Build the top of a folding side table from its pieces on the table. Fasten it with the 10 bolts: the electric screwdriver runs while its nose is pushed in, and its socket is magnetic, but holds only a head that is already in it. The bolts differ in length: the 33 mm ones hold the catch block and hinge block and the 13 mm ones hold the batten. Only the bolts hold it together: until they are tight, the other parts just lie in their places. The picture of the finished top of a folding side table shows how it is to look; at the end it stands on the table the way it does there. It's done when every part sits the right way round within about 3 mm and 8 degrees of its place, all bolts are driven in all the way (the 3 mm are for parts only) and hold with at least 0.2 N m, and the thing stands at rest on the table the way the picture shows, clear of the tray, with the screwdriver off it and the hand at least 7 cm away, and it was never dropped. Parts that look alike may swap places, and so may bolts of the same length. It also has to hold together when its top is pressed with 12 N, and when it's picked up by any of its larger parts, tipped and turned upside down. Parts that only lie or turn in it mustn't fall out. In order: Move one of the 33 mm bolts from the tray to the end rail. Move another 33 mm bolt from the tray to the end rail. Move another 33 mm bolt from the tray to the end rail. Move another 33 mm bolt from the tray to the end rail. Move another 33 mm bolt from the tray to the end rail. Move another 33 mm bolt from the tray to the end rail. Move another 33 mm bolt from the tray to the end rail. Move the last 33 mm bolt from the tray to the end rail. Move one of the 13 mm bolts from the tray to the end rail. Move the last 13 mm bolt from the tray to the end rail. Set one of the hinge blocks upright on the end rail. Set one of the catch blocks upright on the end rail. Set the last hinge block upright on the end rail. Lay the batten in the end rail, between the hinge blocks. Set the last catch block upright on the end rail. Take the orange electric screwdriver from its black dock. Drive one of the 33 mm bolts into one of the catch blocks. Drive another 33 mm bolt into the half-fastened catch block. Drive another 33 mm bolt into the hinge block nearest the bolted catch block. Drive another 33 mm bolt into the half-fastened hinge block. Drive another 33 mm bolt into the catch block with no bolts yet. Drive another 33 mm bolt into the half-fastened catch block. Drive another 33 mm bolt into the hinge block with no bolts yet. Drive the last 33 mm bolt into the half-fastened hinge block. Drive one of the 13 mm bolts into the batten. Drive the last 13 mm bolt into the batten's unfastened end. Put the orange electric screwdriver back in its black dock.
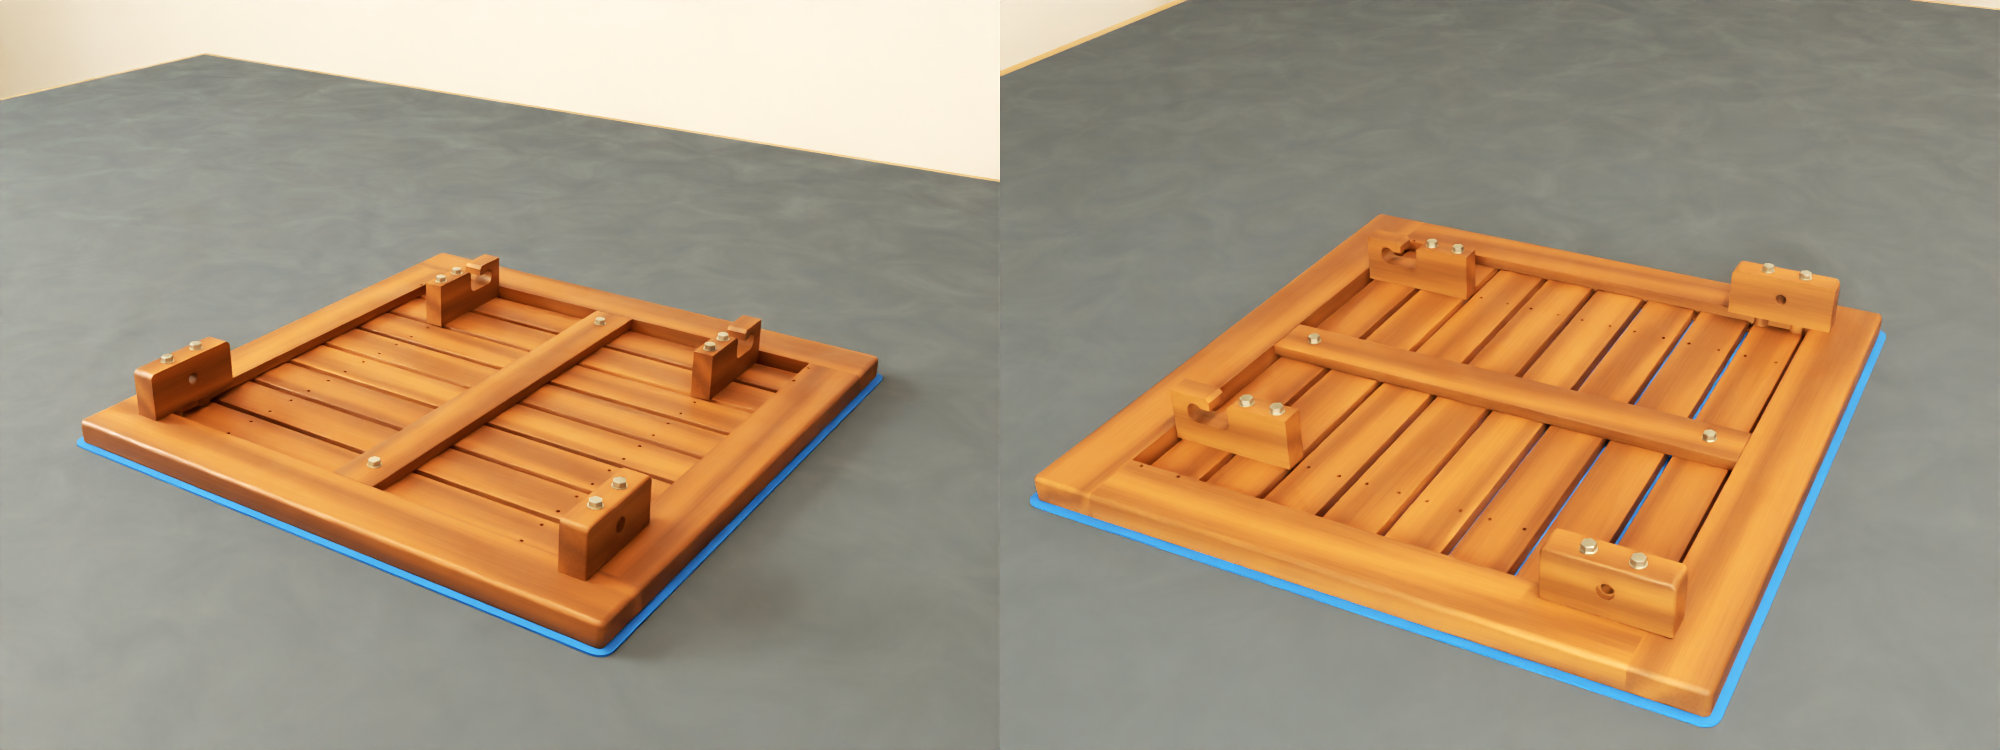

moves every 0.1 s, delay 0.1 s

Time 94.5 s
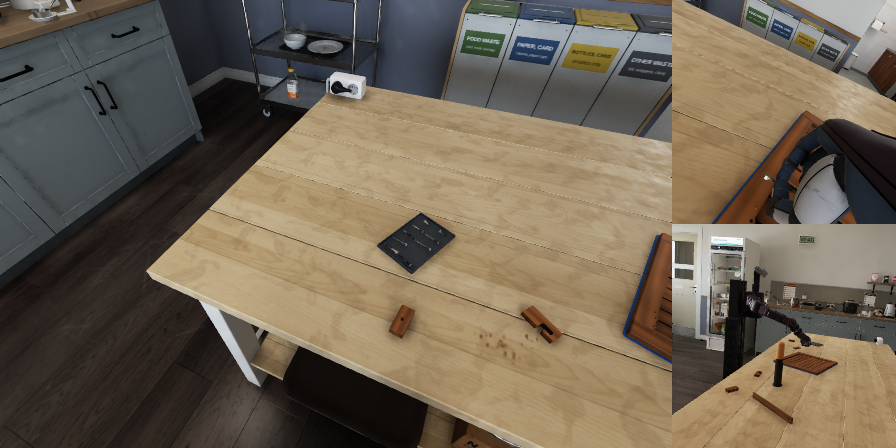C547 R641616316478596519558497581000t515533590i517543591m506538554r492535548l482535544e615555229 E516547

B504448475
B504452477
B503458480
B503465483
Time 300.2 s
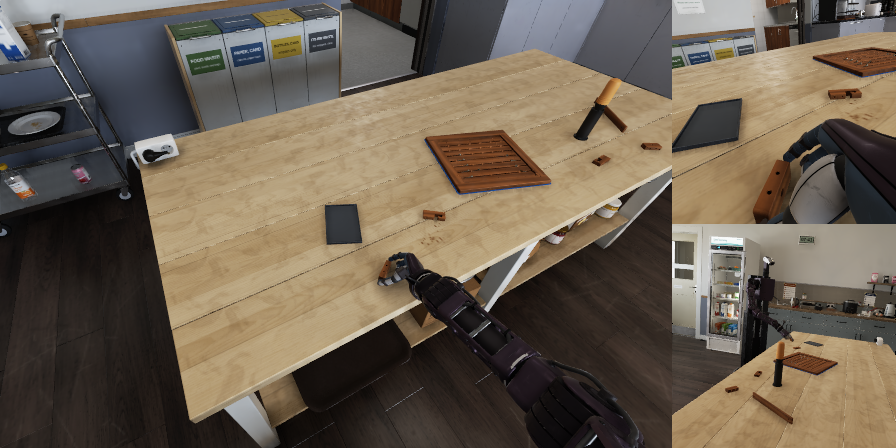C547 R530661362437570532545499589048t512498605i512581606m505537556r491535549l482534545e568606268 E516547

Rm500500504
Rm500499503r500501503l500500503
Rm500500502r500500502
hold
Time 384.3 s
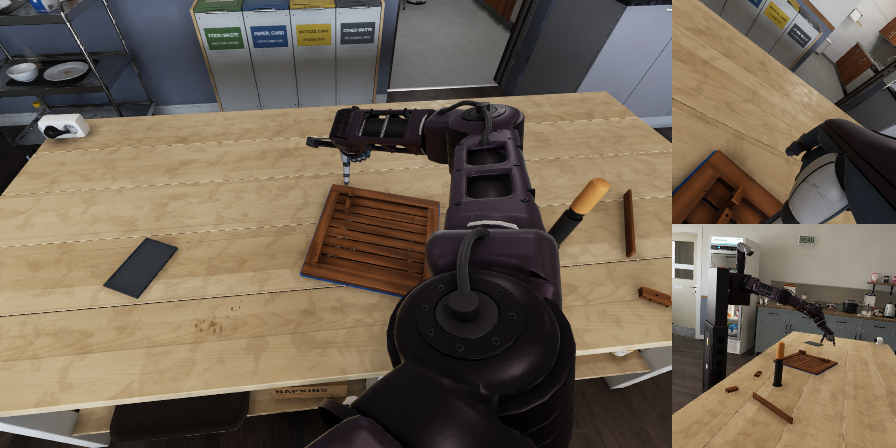C550 R508625404501600501523499597056t513493604i513586605m505536562r492534555l482533550e548560334 E449550

R500453498
R500458498
R500465499
R500473500
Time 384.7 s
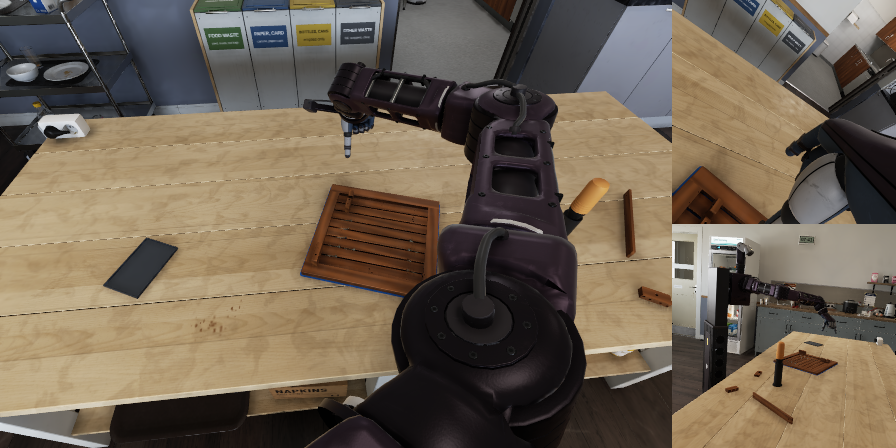C550 R508608404501600501523499597056t513493604i513586605m505536562r492534555l482533550e551556333 E449550

R499481500
R499490499
hold
hold
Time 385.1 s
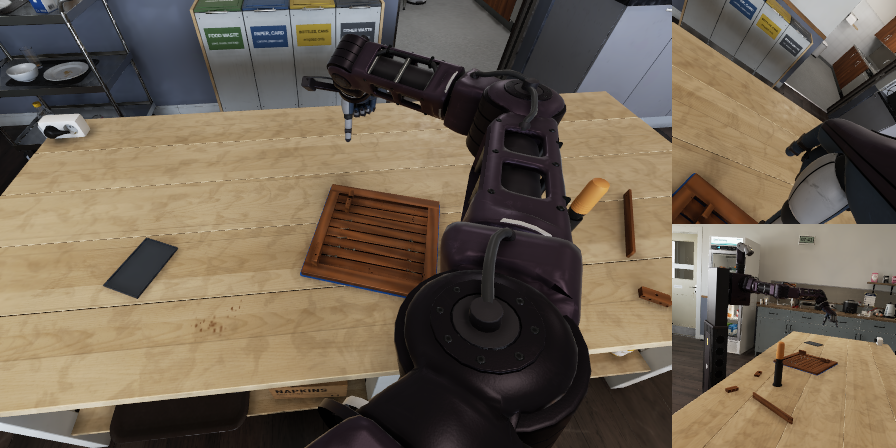C550 R508600404501600501523499597056t513493604i513586605m505536562r492534555l482533550e552554333 E449550

R500500499
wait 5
B499500500
B496498501
B492495501
B488493502
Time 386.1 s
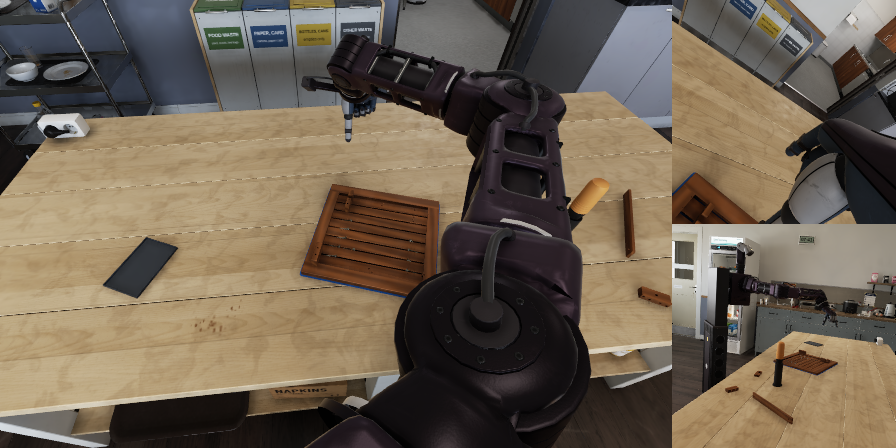C550 R509600404501600501523499597056t513493604i513586605m505536562r492534555l482533550e552554333 E449550

B484491503
B480489503
B476487504
B472485504
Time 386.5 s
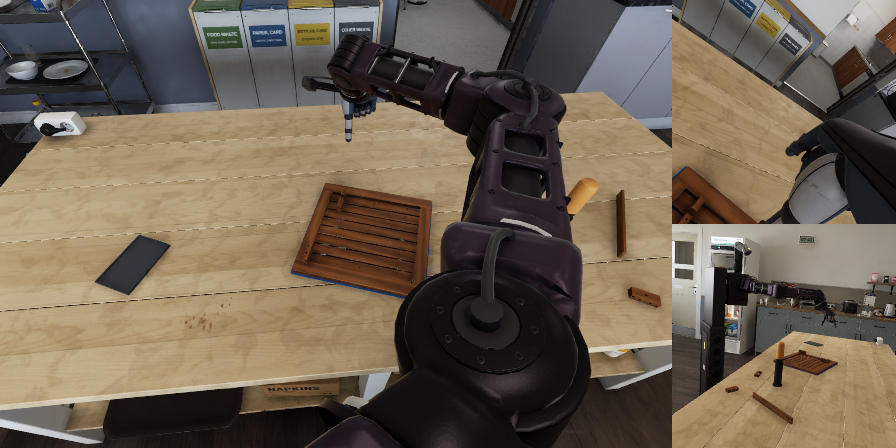C550 R509600404501600500523499597056t513493604i513586605m505536562r492534555l482533550e552554333 E449550

B469482505
B465480506
B461478506
B458477507
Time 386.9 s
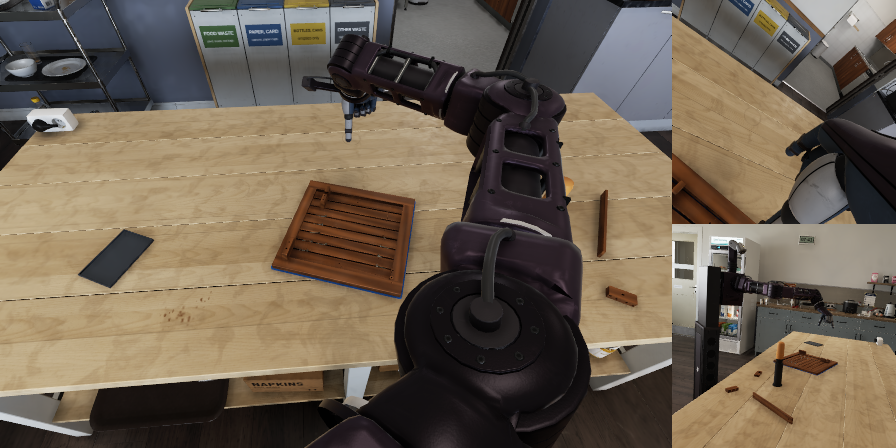C550 R509600404501600501523499597056t513493604i513586605m505536562r492534555l482533550e552554333 E449550

B455475507
B452473508
B450471508
B447470509
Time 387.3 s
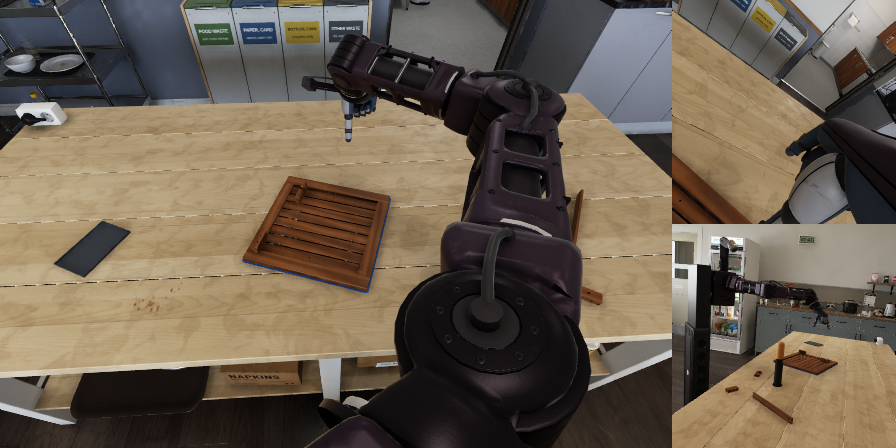C550 R509600404501600501523499597056t513493604i513586605m505536562r492534555l482533550e552554333 E449550

B445469509
B442468509
B440467509
B438465510
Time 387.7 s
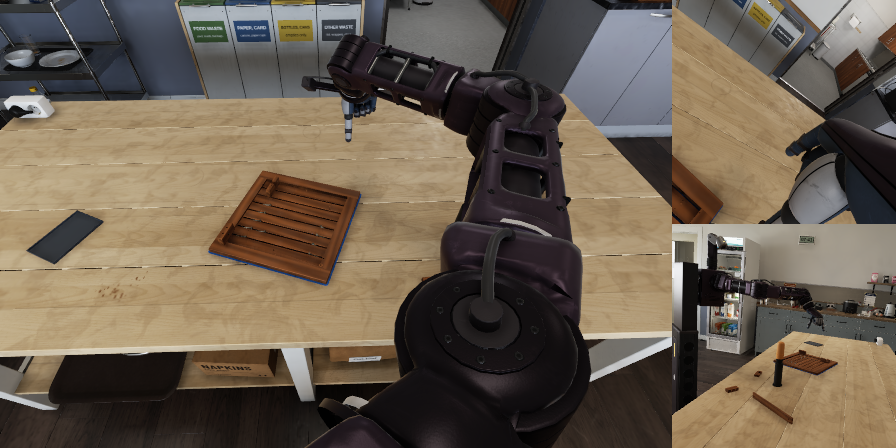C550 R509600404501600501523499597056t513493604i513586605m505536562r492534555l482533550e552554333 E449550

B438464510
B437464510
B435464511
B434463511
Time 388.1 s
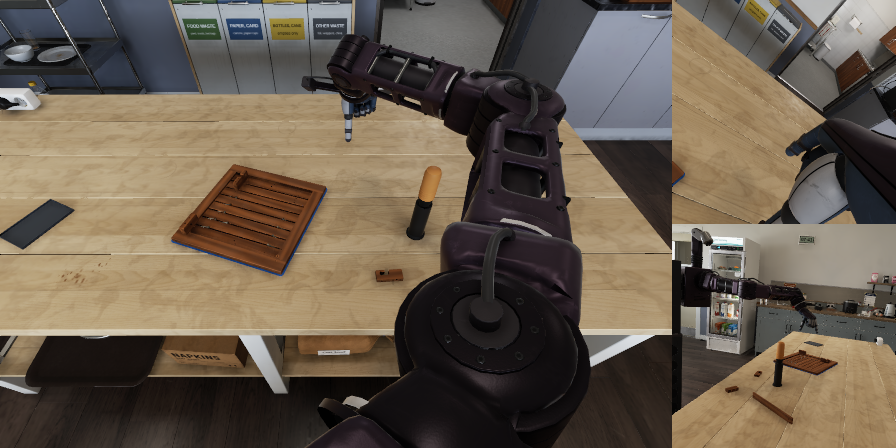C550 R508600404501600501523499597056t513493604i513586605m505536562r492534555l482533550e552554333 E449550

B434463511
B434463510
B434463511
B435463511
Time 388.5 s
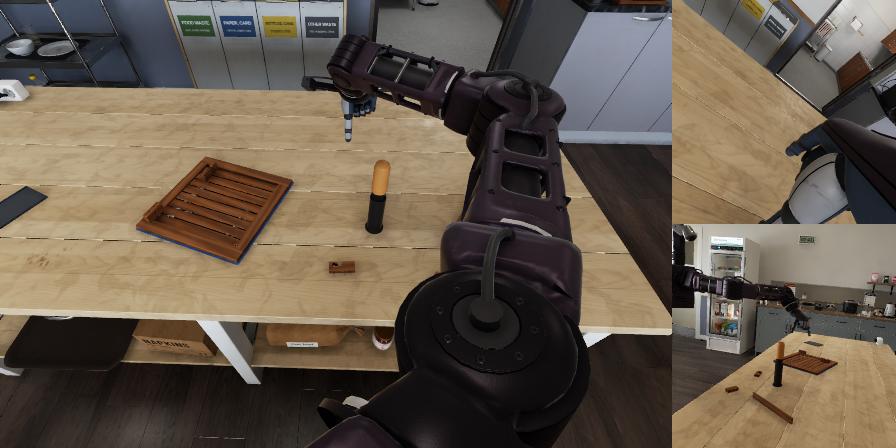C550 R508600404501600501523499597056t513493604i513586605m505536562r492534555l482533550e552554333 E449550

B436463510
B437464510
B438465510
B438465510
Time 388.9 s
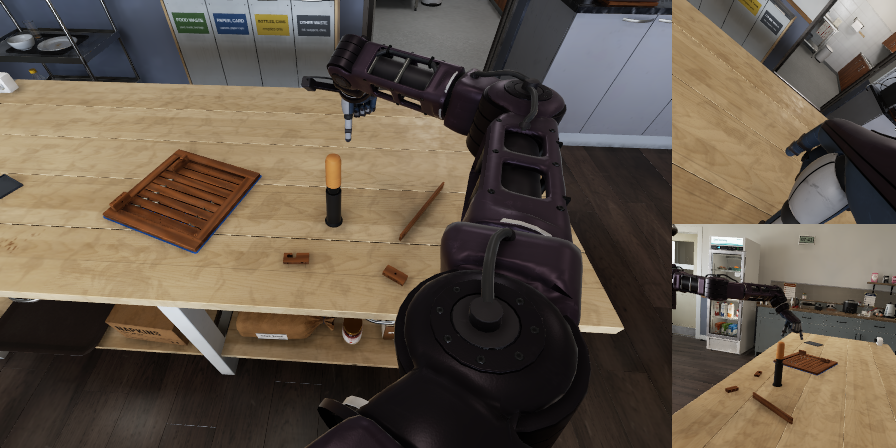C550 R508600404501600501523499597056t513493604i513586605m505536562r492534555l482533550e551554333 E449550

B440466510
B443468509
B445469509
B446470509
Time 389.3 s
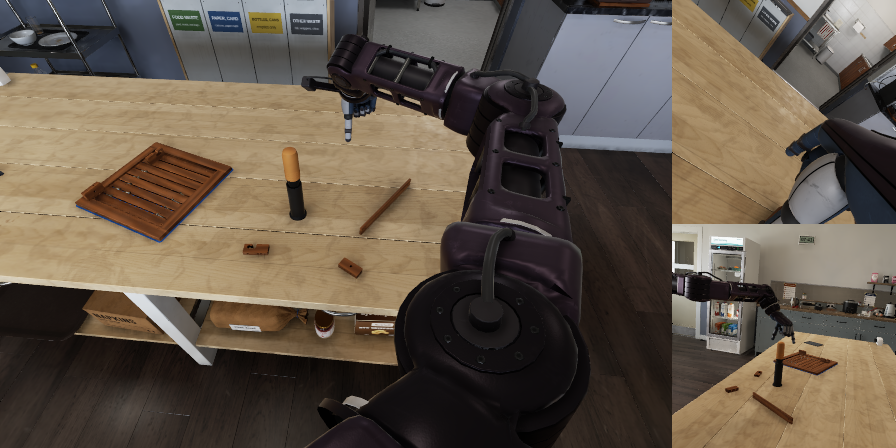C550 R508600404501600501523499597056t513493604i513586605m505536562r492534555l482533550e551554333 E449550

B450472508
B453474507
B456475507
B458476507
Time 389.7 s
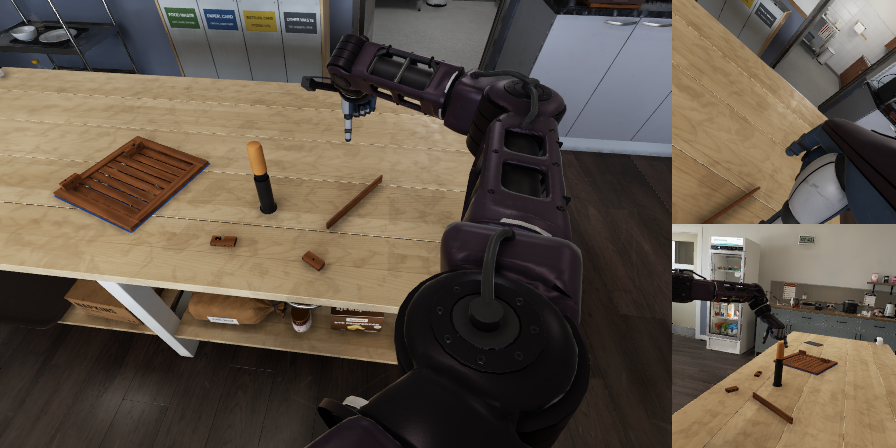C550 R508600404501600501523499597056t513493604i513586605m505536562r492534555l482533550e551554333 E449550

B461478507
B465481506
B469483505
B472484504
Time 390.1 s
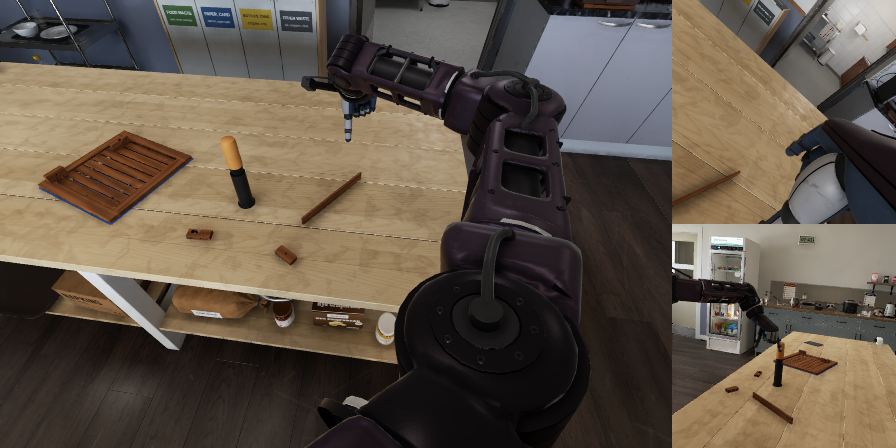C550 R508600404501600501523499597056t513493604i513586605m505536562r492534555l482533550e551554333 E449550

B476486504
B480489503
B484492502
B488493502
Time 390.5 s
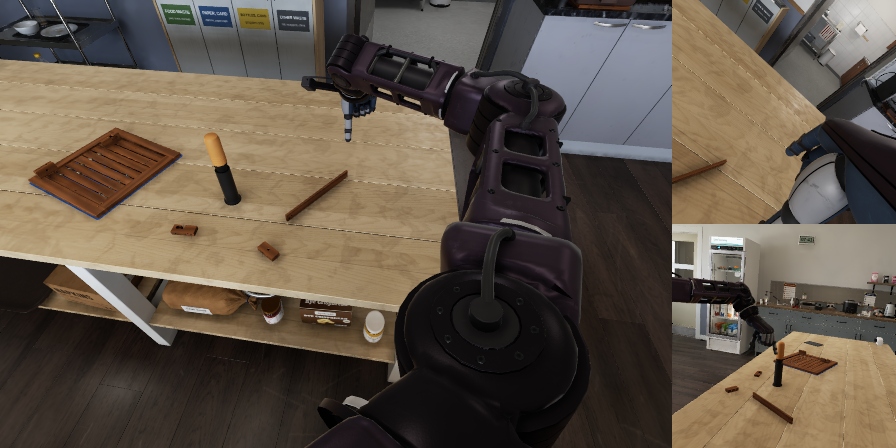C550 R508600404501600501523499597056t513493604i513586605m505536562r492534555l482533550e551554333 E449550

B492495502
hold
hold
hold
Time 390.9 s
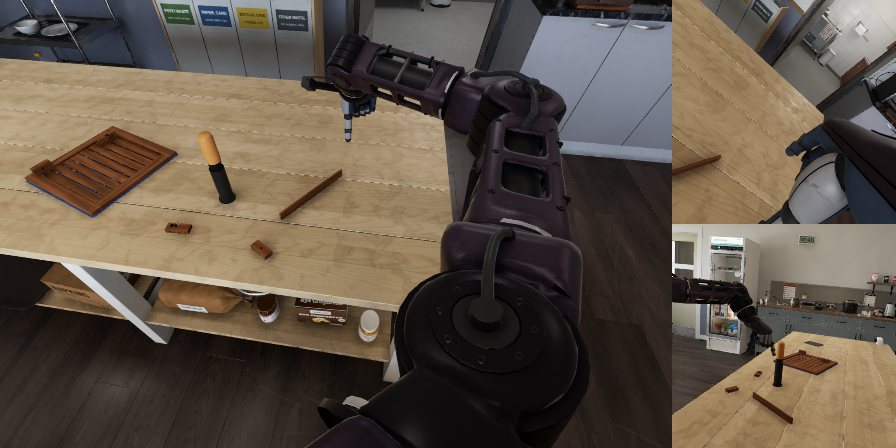C550 R508600404501600501523499597056t513493604i513586605m505536562r492534555l482533550e551554333 E449550

hold
hold
hold
hold
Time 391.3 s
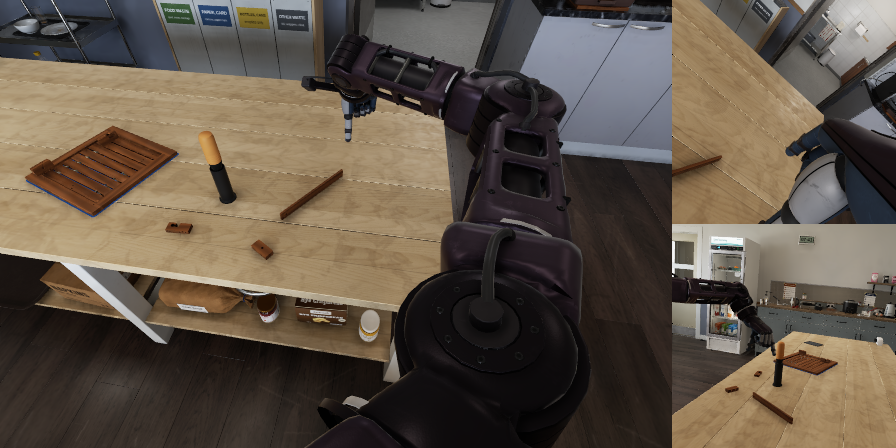C550 R508600404501600501523499597056t513493604i513586605m505536562r492534555l482533550e552554333 E449550

hold
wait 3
R500501499
R500507499e500508500
R499516499e500517500
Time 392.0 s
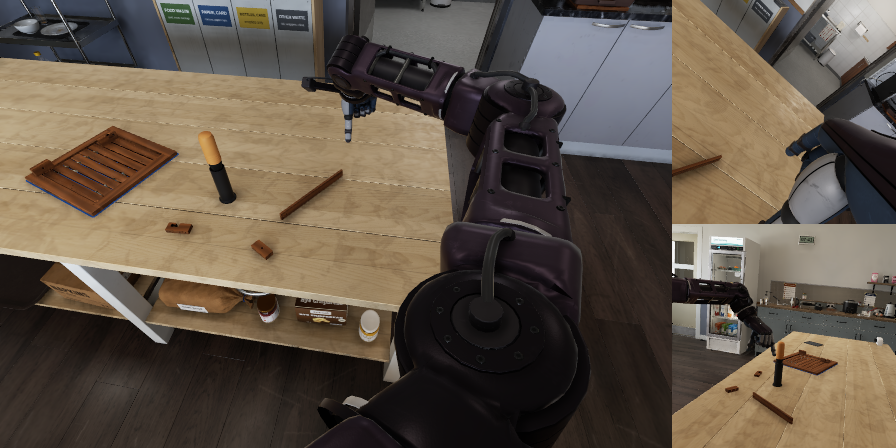C550 R508600404501600501523499597056t513493604i513586605m505536562r492534555l482533550e552554333 E449550

R499523499e500525500
R499525499e500527500
R500526499e500528500
R500523499e500525500
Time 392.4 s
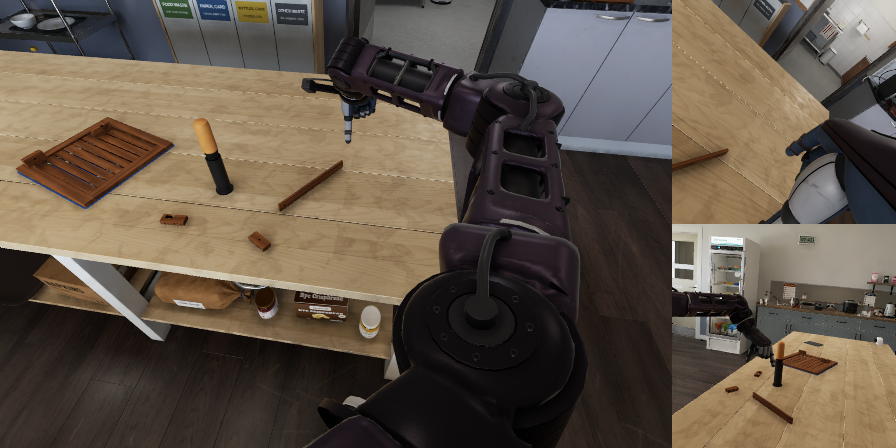C550 R508601404501600501523499597056t513493604i513586605m505536562r492534555l482533550e552554333 E449550

R500517499e500519500
R499508499
hold
hold
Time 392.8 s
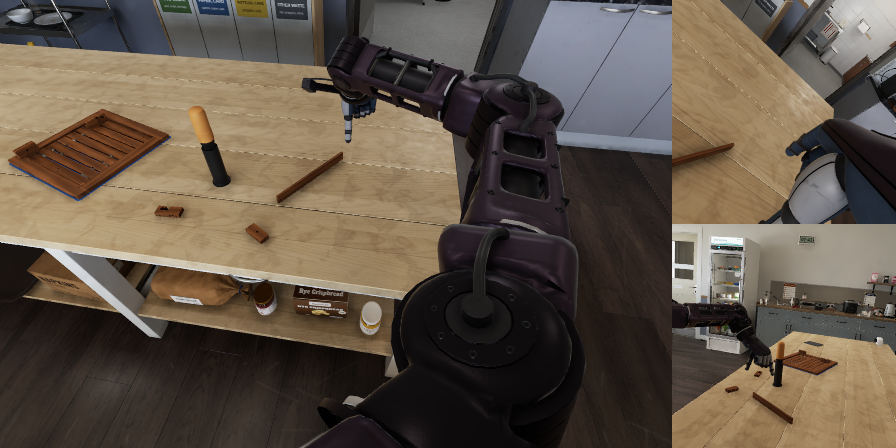C550 R508601404501600501523499597056t513493604i513586605m505536562r492534555l482533550e552555333 E449550

hold
R500500499
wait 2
R498497497500498502500
R495494495499496504500
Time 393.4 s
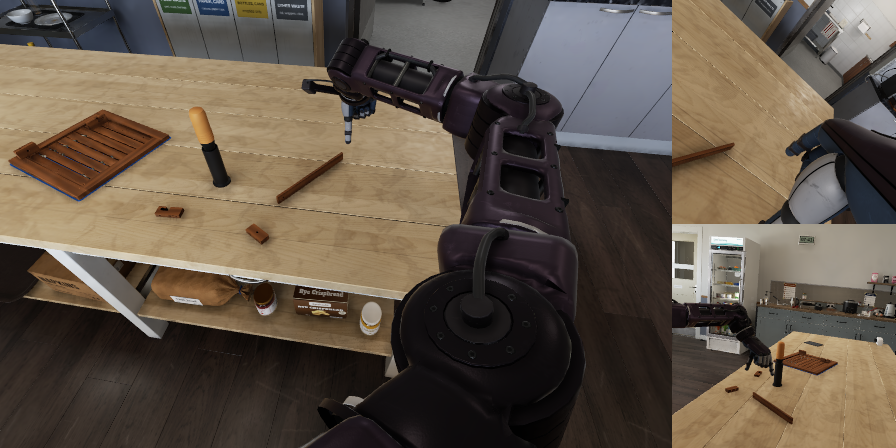C550 R508601404501600501523499597056t513493604i513586605m505536562r492534555l482533550e552555333 E449550

R492498493498493507500
R488506491497490509500
R485512490496488511500
R485514490496487512500
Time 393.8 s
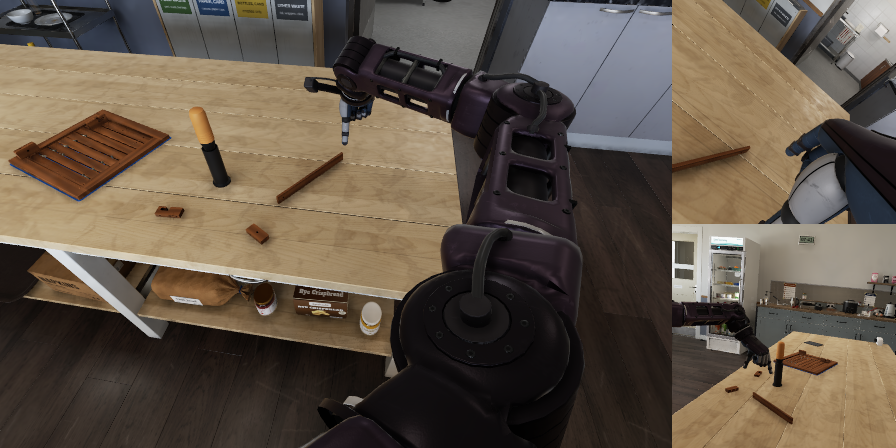C550 R505601402492600497513504599056t513493604i513586605m505536562r492534555l482533550e554555332 E449550

R485514489496486513500
R484515489496486513500
R484515489496486513500
R483515489496486513500
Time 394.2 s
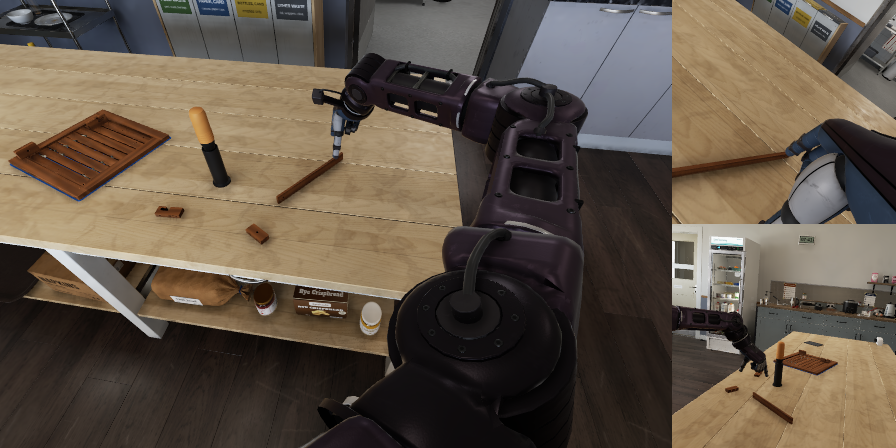C550 R498608397476596488492510599056t513493604i513586605m505536562r492534555l482533550e557555331 E449550

R484515490496487513500
R483515489496487513500t500501500
R483515489496487513500i500499500
R483514489496486513500t500502500i500498500
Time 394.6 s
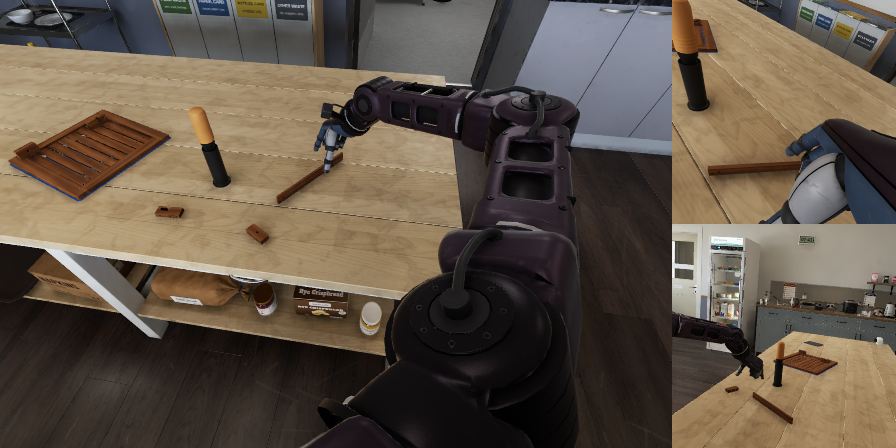C550 R490614393462589476470513595055t513493604i513586605m505536562r492534555l482533550e556557331 E449550

R484514490497486512500t500505501i500496501
R483515489497487512500t500502500i500498500
R483516489496487513500
R483515489496486513500t500500499
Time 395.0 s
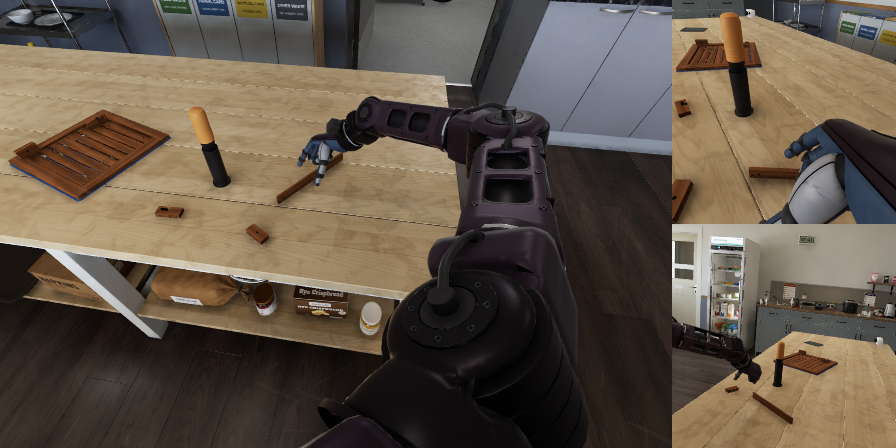C550 R482622387451578461447510584050t513497605i513582606m505536562r492534555l482533550e550566332 E449550

R483515489496486512500
R482515489497487511500t500501500i500499500
R482515487497490510500
R483516485498492507500e476525496
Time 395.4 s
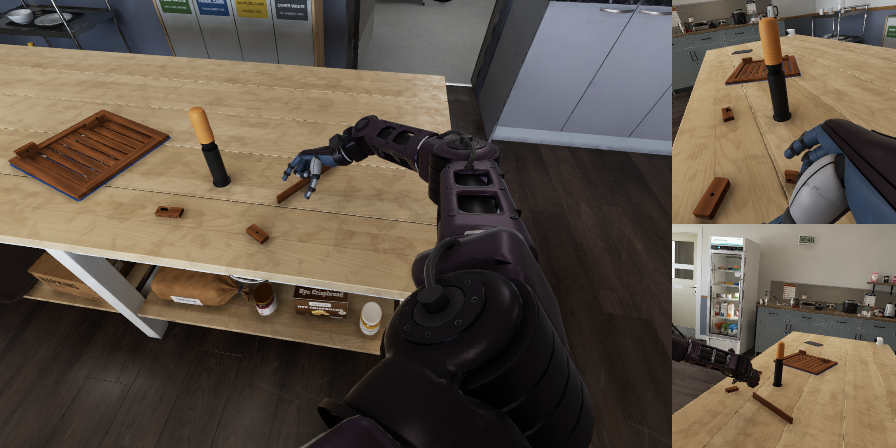C550 R476627383448568448432504573049t513497604i513582605m505536562r492534555l482533550e541575333 E449550

R485516485499495504500
R486517485499497503500
R486515485
R486514484
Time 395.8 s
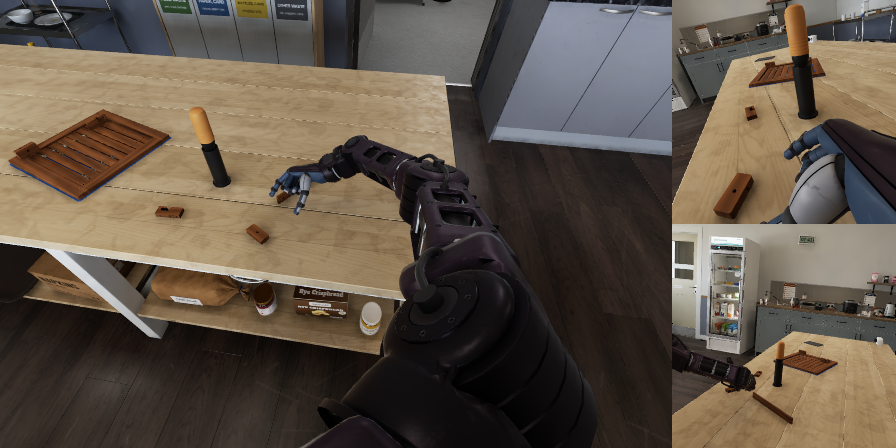C550 R469634378447562442426500567048t513498604i513581605m505536562r492534555l482533550e533584331 E449550

R488512485
R489512487
R493508491
hold
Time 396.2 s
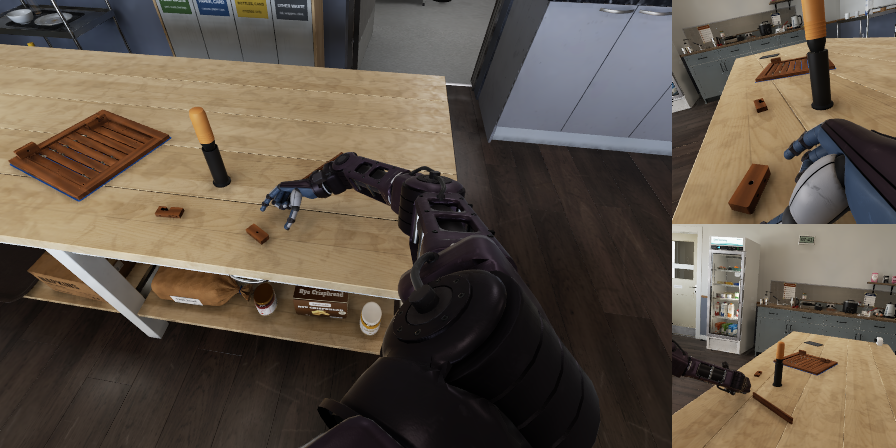C550 R463640372447562442426500567048t513498604i513581605m505536562r492534555l482533550e533587330 E449550

hold
hold
hold
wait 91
R497498500502500498500
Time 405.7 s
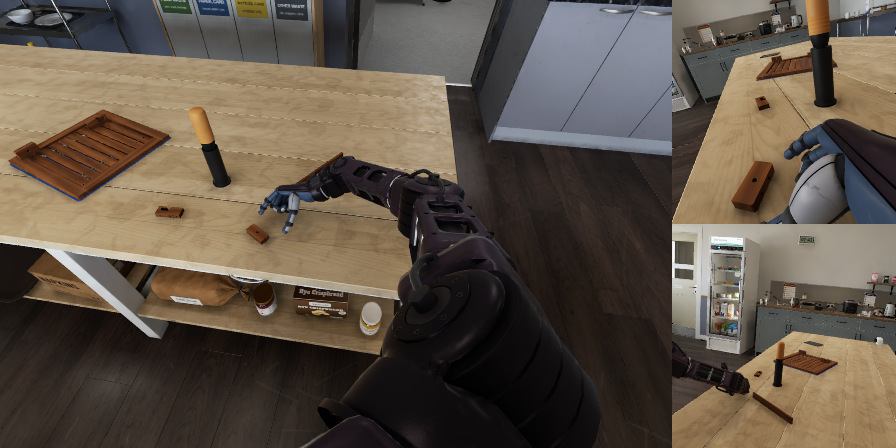C550 R463641371447562442426500567048t513498604i513581605m505536562r492534555l482533550e533588329 E449550

R492496502505499495500
R490495503506499494500
R491495502506499495500
R494496501505500497500
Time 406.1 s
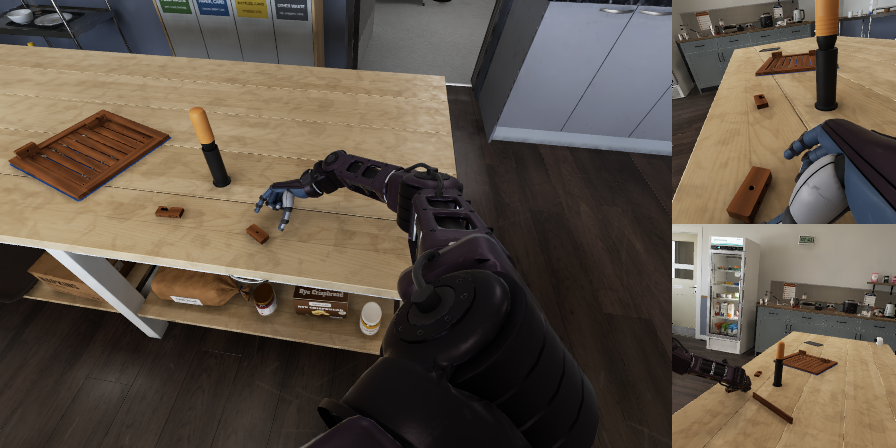C550 R460640372452569445425500566048t513498604i513581605m505536562r492534555l482533550e533586330 E449550

R497498500502500498500
hold
hold
hold
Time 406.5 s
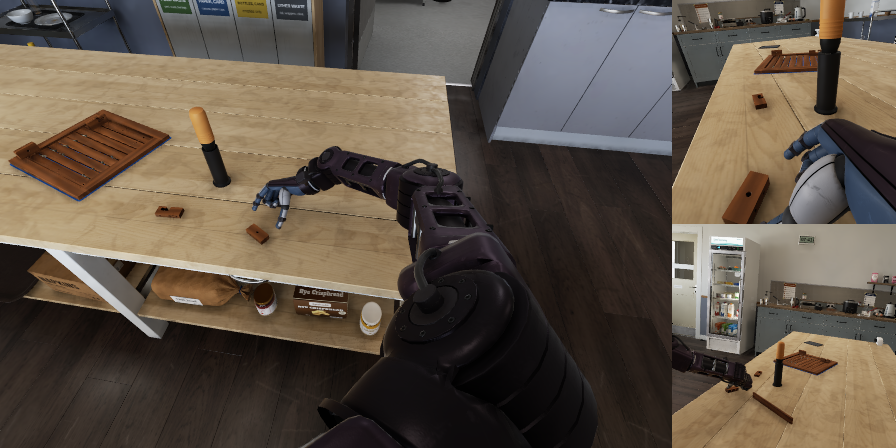C550 R459640373454571447425500566048t513498604i513581605m505536562r492534555l482533550e533585331 E449550

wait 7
R498503496
R494508492
R492511489
R491511489
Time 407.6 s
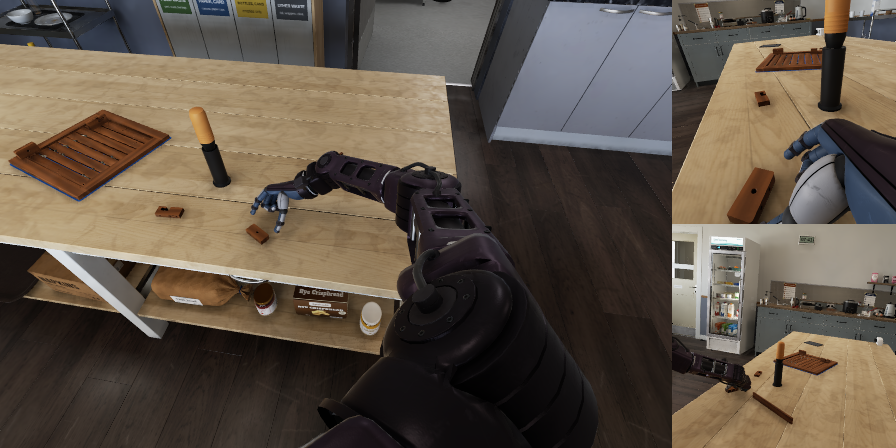C550 R457642371454571447425500566048t513498604i513581605m505536562r492534555l482533550e532586331 E449550

R493509491
R495507494
R497505495
R497504495
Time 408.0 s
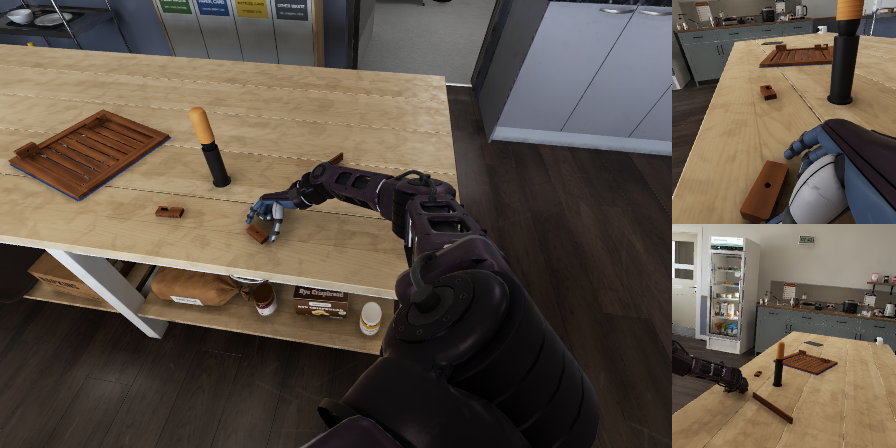C550 R455646368454571447425500566048t513498604i513581605m505536562r492534555l482533550e531588330 E449550

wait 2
R500500499t500502500i500499500
Rt500506500i500495500
hold
Rt499505500i499495500
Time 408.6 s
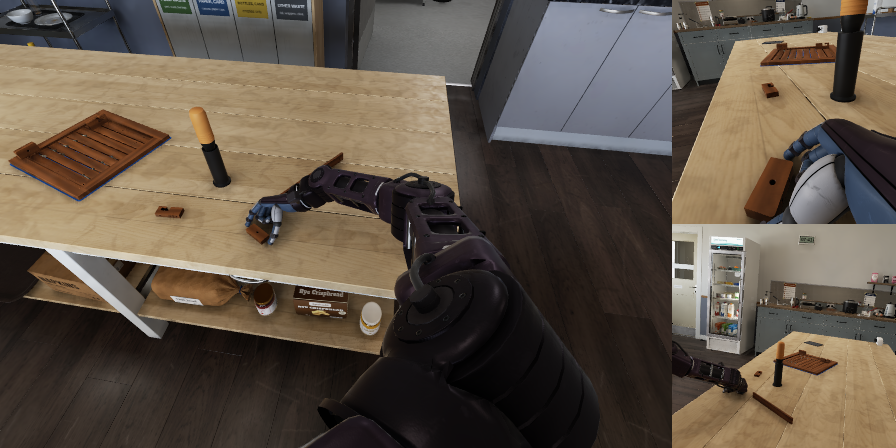C550 R454647367454571447425500566045t513500604i513579605m505536562r492534555l482533550e531589329 E449550

Rt500505500i500496500
Rt500510500i500491500m500500498r500500499l500500498
Rt501514500i501486500m500500497r500500498
Rt500498500i500502500m500500501r500500501l500500501
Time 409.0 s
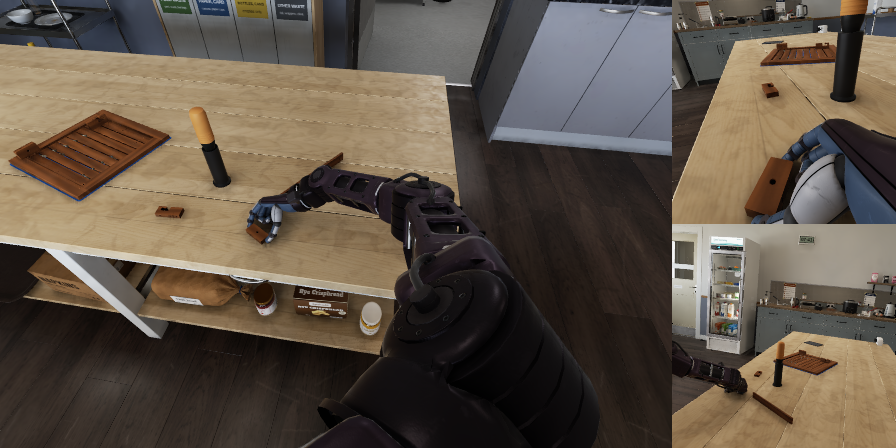C550 R454647367454571447425500566034t513508604i513571605m505537561r492534554l482533549e531589329 E449550

Ri500501500m500500502
Rt500504500i500494500m500500501r500500501l500500501
Rt500512499i500487499m500500498r500500498l500500498
Rt501516498i501484498m500500497l501500498
Rm500500497r500500498l501500498
Rt500516498i501484498m500500497r500500498l501501498
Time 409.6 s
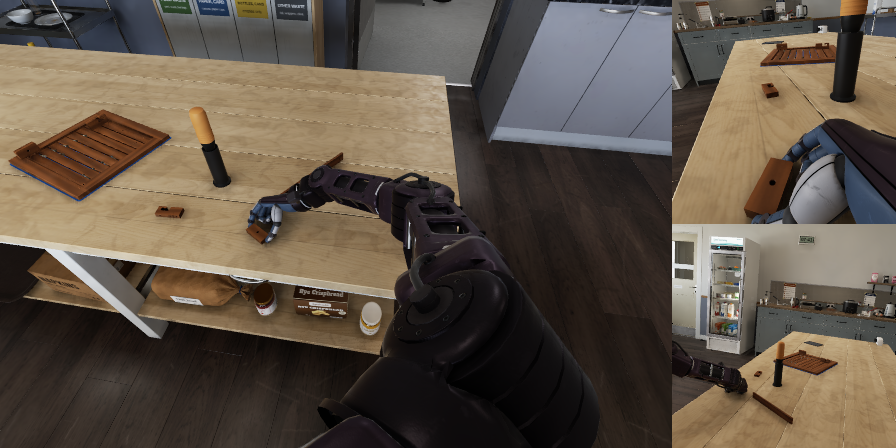C550 R454647367454571447425500566033t513508604i513569605m505537559r492534553l483533548e531589329 E449550

Rr500500498
Rm500500497r500500498l500500498
Rt501516499r500500498l500500498
Rm500500498r500500498
Rm500500498r500500498l500500498
Rr500501498l500501498
R500498499m500501498
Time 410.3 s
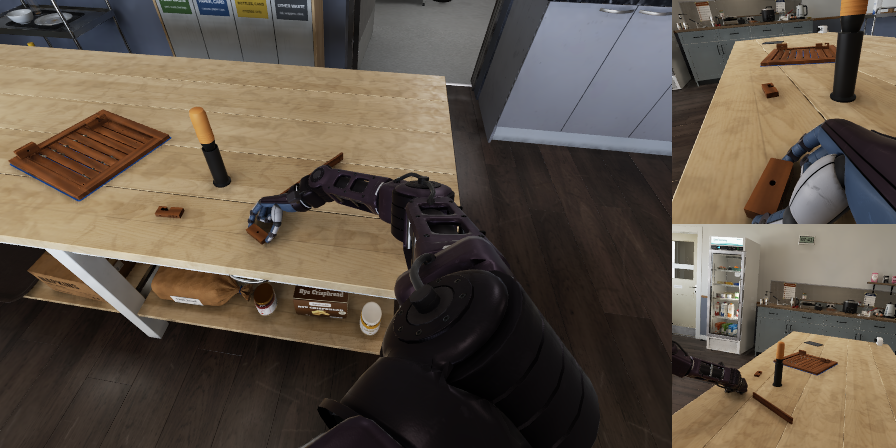C550 R454647367454571447425500566033t513508604i513569605m505537554r492534549l482533544e531589329 E449550

R500496499r500501499
R500494499r500501499l500501499
R500494499
R500493499
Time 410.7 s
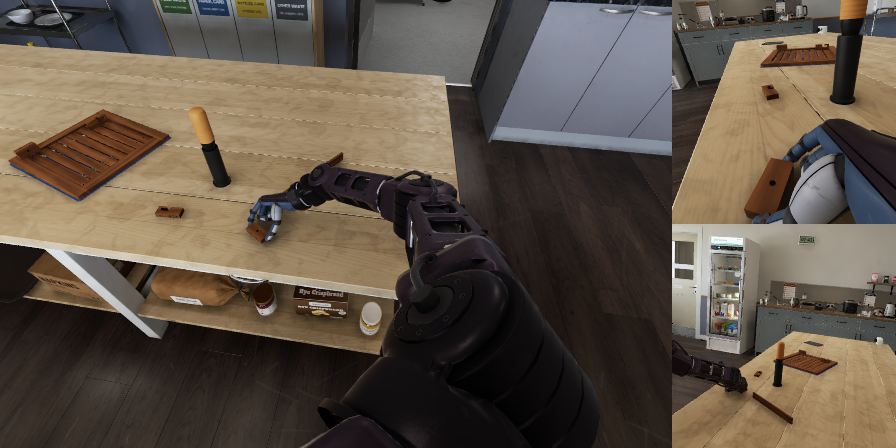C550 R454645367454571447425500566033t513508605i512569605m505538553r492535548l482535543e532588329 E449550

R499491499
R499486499
R500480499
R500475499
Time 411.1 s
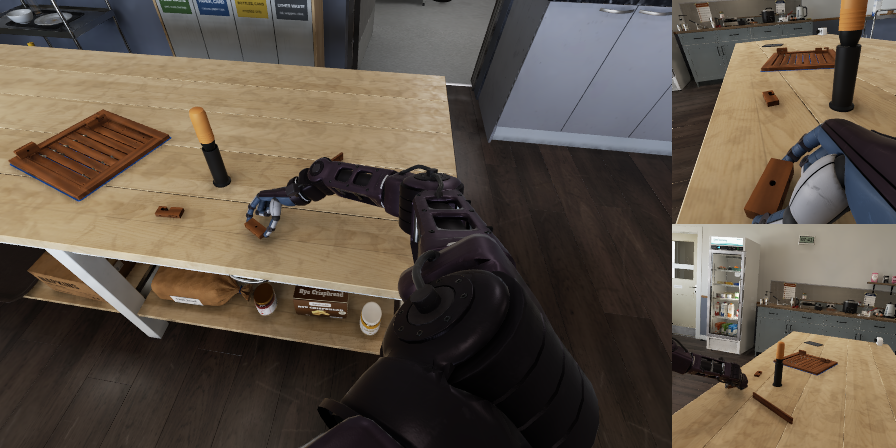C550 R454641367454571447425500566033t513508605i512569605m505538553r492536547l482535542e533586330 E449550

R500472500
R500473499
R500478498
R500486498
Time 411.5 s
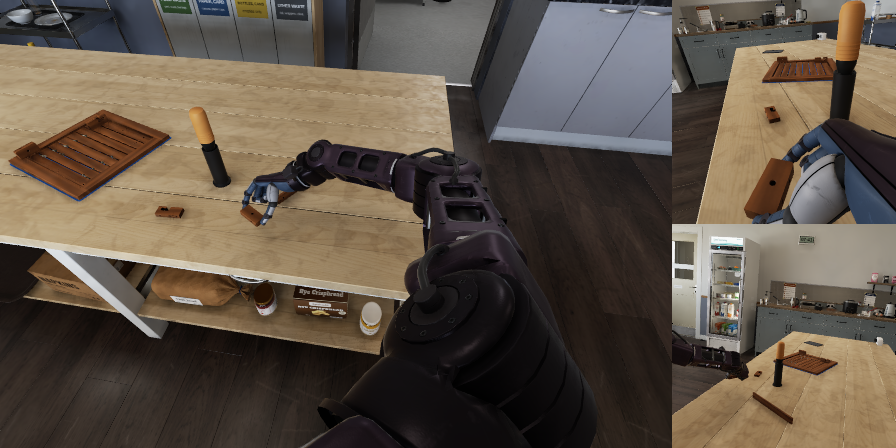C550 R454630367454571448425500566033t513508605i512569605m505538553r492536547l482535542e538580332 E449550

hold
hold
R499499499500500501500
hold
